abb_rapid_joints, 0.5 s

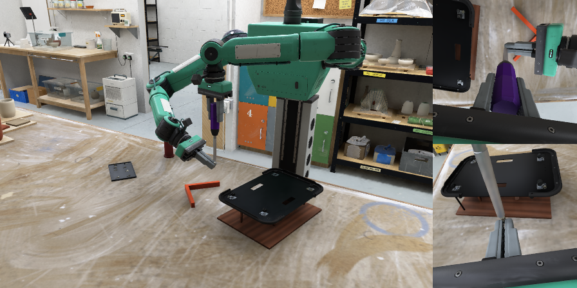R joints 55 39 -73 87 -57 46 -73, 609 -54 127, 0 89 -45, 100 0 -1, 2. L joints 101 9 -98 80 -77 87 55, 605 -43 299, -4 2 -100, -25 -97 -1, 29. Torso joints 662. Base. Camera 1539 510 650, -80 -47 -38, -51 86 1
T_ROB_R: MoveAbsJ [54.9,39.2,-73.1,87.2,-56.8,46.2,-73.4], vmax, fine, tool0;
T_ROB_R: g_MoveTo 1.9;
T_ROB_L: MoveAbsJ [100.9,9.2,-98.2,80.2,-76.5,87.2,55.1], vmax, fine, tool0;
T_ROB_L: g_MoveTo 28.6;
Set_torso [661.9];
Set_base [0.0,0.0,0.0];

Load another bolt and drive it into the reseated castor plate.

T_ROB_R: g_MoveTo 3.8;
T_ROB_L: MoveAbsJ [100.3,9.0,-98.4,79.9,-77.1,87.0,53.0], vmax, fine, tool0;
T_ROB_L: g_MoveTo 0.0;
Set_base [0.0,0.1,0.0];
